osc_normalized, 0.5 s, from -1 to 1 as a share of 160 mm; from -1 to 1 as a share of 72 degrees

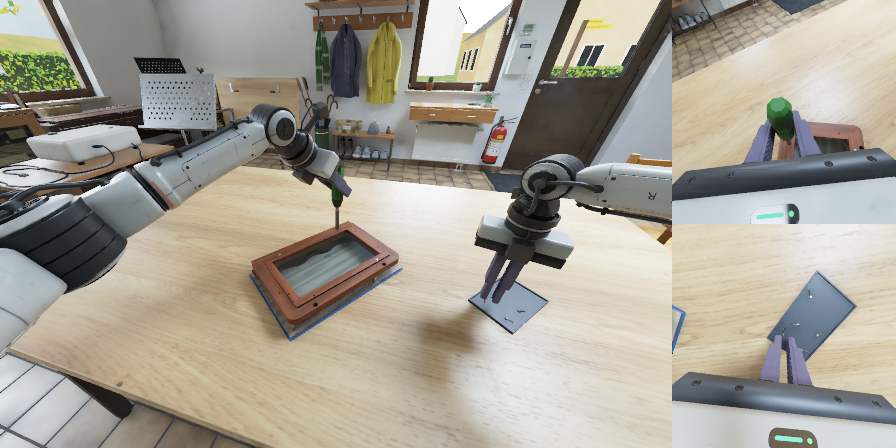R 500 -325 39, 0 0 -100, -51 -86 0, 10. L 726 -12 174, 55 -45 -70, -64 -77 -1, 30. Base. Camera 159 0 437, 84 0 -55, 0 -100 0

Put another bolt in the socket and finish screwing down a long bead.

[0.000, 0.000, 0.000, 0.000, 0.000, 0.000, 0.84, -0.003, 0.000, -0.027, 0.000, 0.000, 0.000, 1.00, 0.000, 0.000, 0.000]
